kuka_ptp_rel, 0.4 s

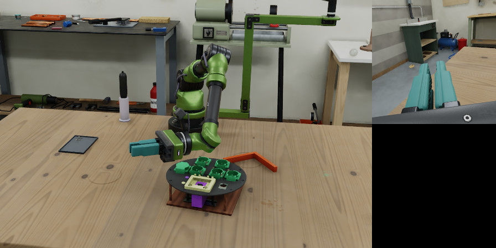R joints -29 57 -23 79 -111 78 -71, 611 -61 949, 52 -85 4, -85 -52 9, 10. Camera 1726 242 1466, -92 -14 -36, -15 99 1

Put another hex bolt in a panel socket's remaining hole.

PTP_REL {A1 10.62, A2 -4.21, A3 -0.07, A4 4.23, A5 -5.32, A6 -17.24, A7 9.07}
